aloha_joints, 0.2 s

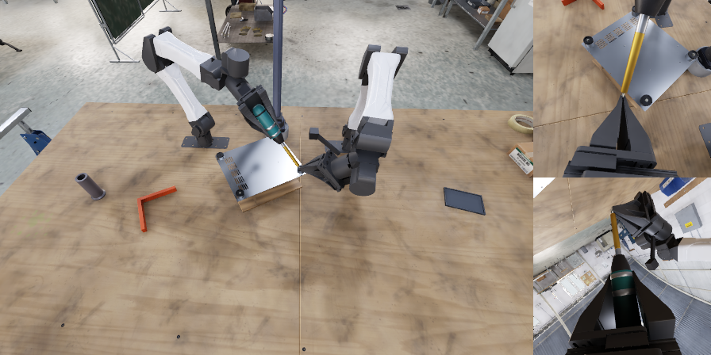R joints 62 -27 129 -1 114 28, 281 10 262, 78 60 -18, -51 77 39, 33. L joints 11 10 101 71 46 77, 325 98 163, -17 -67 -72, -93 34 -10, 2. Camera 806 51 719, -62 -8 -78, -8 100 -4
[0.187, 0.180, 1.769, 1.246, 0.809, 1.343, 0.02, 1.083, -0.476, 2.258, -0.013, 1.985, 0.483, 0.44]

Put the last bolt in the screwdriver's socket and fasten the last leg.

[0.187, 0.179, 1.769, 1.245, 0.808, 1.344, 0.00, 1.112, -0.456, 2.222, 0.043, 2.071, 0.576, 0.30]
